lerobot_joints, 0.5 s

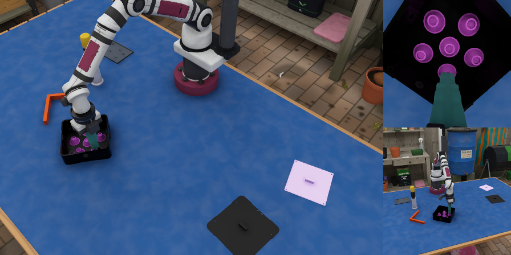R joints 2 52 84 -14 52 -105, 472 -13 32, 0 0 -100, -100 1 0, 0. Camera 776 697 961, -47 -44 -77, -68 73 0
{"j1.pos": 1.6, "j2.pos": 51.6, "j3.pos": 83.5, "j4.pos": -13.9, "j5.pos": 52.5, "j6.pos": -104.7, "grip.pos": 0}

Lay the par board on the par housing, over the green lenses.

{"j1.pos": 1.6, "j2.pos": 50.9, "j3.pos": 83.6, "j4.pos": -14.1, "j5.pos": 53.3, "j6.pos": -105.0, "grip.pos": 32}
